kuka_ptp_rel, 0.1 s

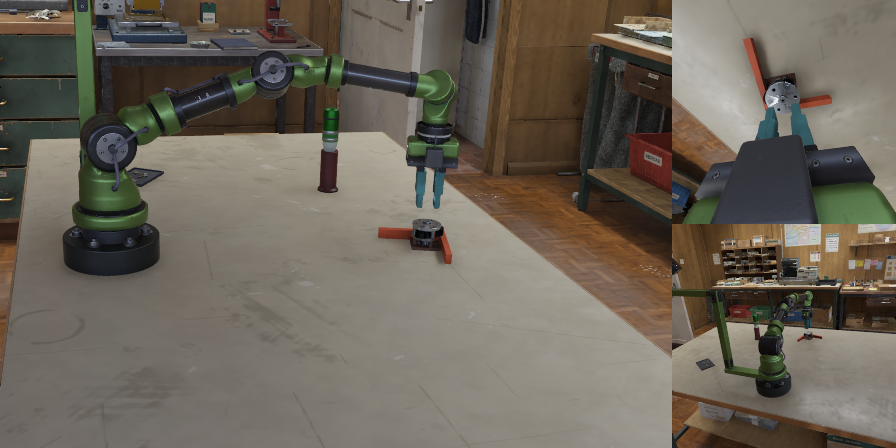R joints -7 64 -29 37 -5 99 65, 597 -24 92, 0 0 -100, -96 27 0, 22. Camera -49 -1558 633, 27 90 -34, 96 -27 5

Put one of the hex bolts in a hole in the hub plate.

PTP_REL {A1 -1.25, A2 -0.97, A3 0.50, A4 1.89, A5 0.14, A6 -0.73, A7 -0.53}
